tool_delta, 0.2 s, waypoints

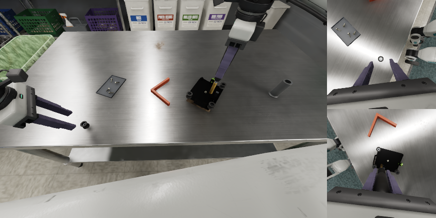R 210 288 361, 0 100 1, 48 -1 88, 34. L -355 399 221, 27 95 17, 55 -1 -84, 61. Camera 483, 0 83 56, 100 0 0

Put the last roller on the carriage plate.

R477457489501500500490 L511497527500506503505
